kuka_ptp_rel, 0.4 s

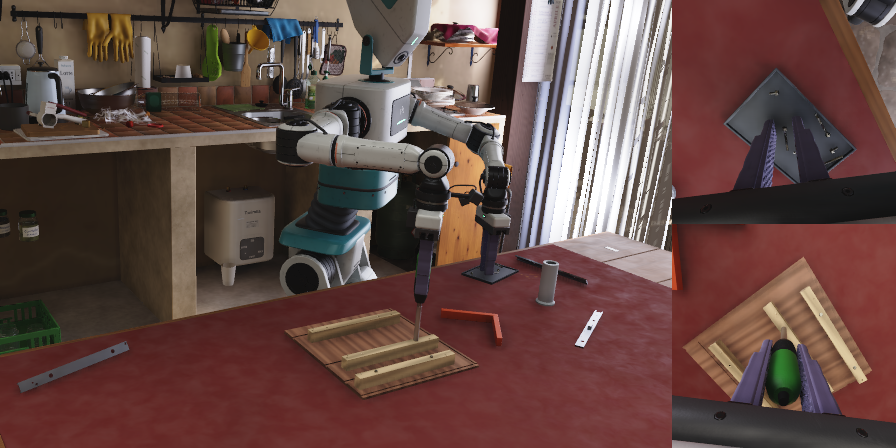R joints 91 93 -90 93 -90 92 -7, 349 -573 158, -2 -1 -100, 12 -99 1, 30. L joints 74 9 -95 85 -105 81 -72, 428 -18 18, 1 0 -100, -49 87 0, 22. Torso joints 349. Base. Camera 589 -1949 702, -29 91 -29, 95 31 5

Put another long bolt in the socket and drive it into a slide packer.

R: GRIP(0.0)
L: PTP_REL {A1 0.04, A2 0.19, A3 0.00, A4 0.30, A5 -0.04, A6 0.00, A7 0.13}
L: GRIP(16.2)
